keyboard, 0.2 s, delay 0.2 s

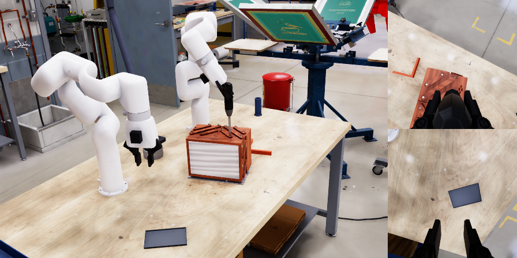R -209 617 1229, 0 100 0, 97 0 -23, 34. L 101 513 1567, 50 86 -7, -13 0 -99, 34. Camera 907, -3 39 92, 100 7 0

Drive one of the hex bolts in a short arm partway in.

L> r1 x34
